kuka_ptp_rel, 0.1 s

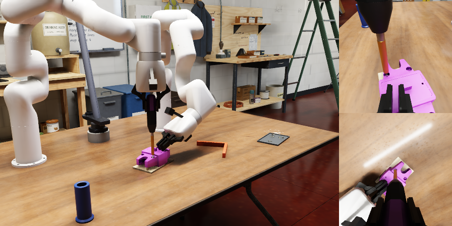R joints 34 4 6 110 0 66 72, 437 -12 241, 0 0 -100, -53 -85 0, 32. L joints 25 16 -10 141 94 62 -155, 419 54 77, 0 -89 -45, -100 1 -1, 8. Camera 1303 -649 472, -75 62 -24, 64 77 -2

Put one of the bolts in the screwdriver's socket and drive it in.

R: PTP_REL {A1 0.00, A2 0.06, A3 0.01, A4 0.23, A5 -0.01, A6 -0.28, A7 0.02}
R: GRIP(0.0)
L: GRIP(9.0)
